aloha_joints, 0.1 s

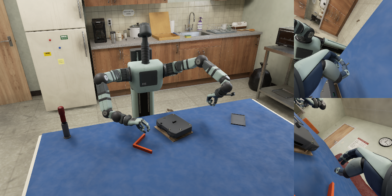R joints 114 33 12 85 -55 -2 -67, 616 -151 863, 44 53 -72, 46 56 69, 18, tips 13 24 105, 20 55 105, 5 54 106, -8 34 56. L joints 124 27 -7 61 -42 -100 -152, 471 365 871, 4 -19 -98, 98 21 0, 0, tips 15 -34 90, 16 -46 91, 5 -37 57, -9 -35 51. Torso joints 602. Base. Camera 1667 -405 1615, -87 22 -44, 26 97 -3
[2.159, 0.480, -0.116, 1.057, -0.732, -1.754, -2.645, 0.00, 0.015, -0.034, 0.090, 0.016, -0.046, 0.091, 0.005, -0.037, 0.057, -0.009, -0.035, 0.051, 1.982, 0.584, 0.201, 1.492, -0.961, -0.035, -1.161, 0.23, 0.013, 0.024, 0.105, 0.020, 0.055, 0.105, 0.005, 0.054, 0.106, -0.008, 0.034, 0.056, 0.602, 0.000, 0.000, 0.000]

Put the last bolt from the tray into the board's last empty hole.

[2.209, 0.525, -0.040, 1.148, -0.669, -1.670, -2.561, 0.00, 0.015, -0.035, 0.089, 0.016, -0.044, 0.090, 0.005, -0.037, 0.057, -0.009, -0.035, 0.050, 1.984, 0.582, 0.200, 1.495, -0.960, -0.034, -1.163, 0.23, 0.013, 0.023, 0.105, 0.021, 0.055, 0.105, 0.005, 0.055, 0.106, -0.009, 0.034, 0.056, 0.602, 0.000, 0.000, 0.000]
